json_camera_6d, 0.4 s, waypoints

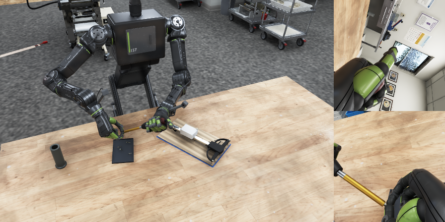R -189 100 1165, 69 41 59, 7 77 -63, 0, tips 18 40 106, 19 52 107, 7 45 63, -10 43 56, -22 42 51. L -55 23 1027, -42 -30 -86, -16 -91 39, 0, tips 66 -95 79, 21 -40 77, 5 -34 70, -11 -33 69, -29 -48 77. Base. Camera 907, 1 -79 -62
{"right": {"position": [-0.189, 0.100, 1.165], "rotation": [0.719, -0.479, -0.504, 0.075, 0.774, -0.629], "gripper": 0.000, "thumb": [0.018, 0.040, 0.106], "index": [0.019, 0.052, 0.107], "middle": [0.007, 0.045, 0.063], "ring": [-0.010, 0.043, 0.056], "little": [-0.022, 0.042, 0.051]}, "left": {"position": [-0.055, 0.023, 1.027], "rotation": [0.892, -0.302, -0.337, -0.158, -0.905, 0.394], "gripper": 0.000, "thumb": [0.066, -0.095, 0.079], "index": [0.021, -0.040, 0.077], "middle": [0.005, -0.034, 0.070], "ring": [-0.011, -0.033, 0.069], "little": [-0.029, -0.048, 0.077]}, "base": [0.000, 0.000, 0.000]}

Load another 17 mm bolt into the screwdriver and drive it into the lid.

{"right": {"position": [-0.195, 0.101, 1.169], "rotation": [0.721, -0.477, -0.502, 0.071, 0.772, -0.632], "gripper": 0.000, "thumb": [0.019, 0.046, 0.102], "index": [0.020, 0.048, 0.105], "middle": [0.007, 0.045, 0.063], "ring": [-0.010, 0.043, 0.056], "little": [-0.021, 0.041, 0.052]}, "left": {"position": [-0.055, 0.023, 1.027], "rotation": [0.894, -0.300, -0.333, -0.158, -0.906, 0.392], "gripper": 0.000, "thumb": [0.064, -0.096, 0.080], "index": [0.022, -0.041, 0.074], "middle": [0.005, -0.035, 0.065], "ring": [-0.011, -0.035, 0.066], "little": [-0.029, -0.047, 0.075]}, "base": [0.000, 0.000, 0.000]}
